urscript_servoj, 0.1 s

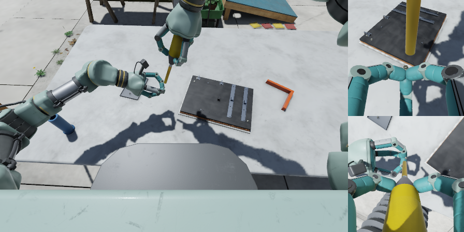R joints 108 19 -98 90 -92 89 -33, 504 2 1038, -3 26 -96, -27 -93 -24, 28, tips 0 -24 132, 18 9 132, -19 10 132. L joints 50 43 -60 104 -97 53 -114, 502 43 889, 15 -85 -50, -80 -40 44, 0, tips 0 8 132, 6 -4 133, -6 -4 132. Torso joints 337. Base. Head 0 59. Camera 95 1 1356, 52 0 -86, 0 -100 0
servoj([1.8867, 0.3387, -1.7088, 1.5682, -1.6089, 1.5514, -0.5705]) # right
rq_move(205) # right
set_thumb([0.000, -0.024, 0.132]) # right
set_index([0.018, 0.009, 0.132]) # right
set_middle([-0.019, 0.010, 0.132]) # right
servoj([0.8779, 0.7430, -1.0468, 1.8145, -1.6934, 0.9309, -1.9883]) # left
rq_move(255) # left
set_thumb([0.000, 0.008, 0.132]) # left
set_index([0.006, -0.004, 0.133]) # left
set_middle([-0.006, -0.004, 0.132]) # left
set_torso([0.337])
set_base([0.000, 0.000, 0.0000])
set_head([0.0010, 1.0212])

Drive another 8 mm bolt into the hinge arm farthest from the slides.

servoj([1.8888, 0.3389, -1.7086, 1.5682, -1.6084, 1.5532, -0.5705]) # right
rq_move(231) # right
set_thumb([0.000, -0.003, 0.118]) # right
set_index([-0.005, -0.008, 0.109]) # right
set_middle([0.005, -0.006, 0.111]) # right
servoj([0.8863, 0.7421, -1.0457, 1.8228, -1.6940, 0.9351, -1.9868]) # left
set_thumb([0.000, 0.005, 0.130]) # left
set_index([0.001, -0.001, 0.129]) # left
set_middle([-0.002, -0.002, 0.129]) # left
set_base([0.000, 0.000, 0.0002])
set_head([0.0022, 1.0212])
